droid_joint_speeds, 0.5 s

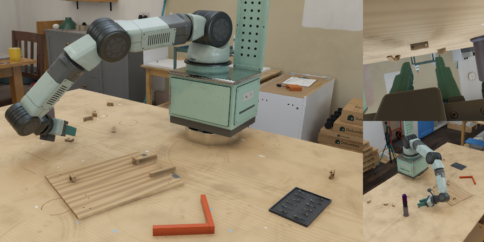R joints 18 88 -20 53 -19 89 -36, 355 -360 42, -84 -27 -47, 30 -95 0, 36. Camera 1094 614 485, -78 -53 -33, -57 82 2

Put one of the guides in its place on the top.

[0.02, 0.11, 0.01, -0.12, 0.01, 0.02, 0.01, 0.62]
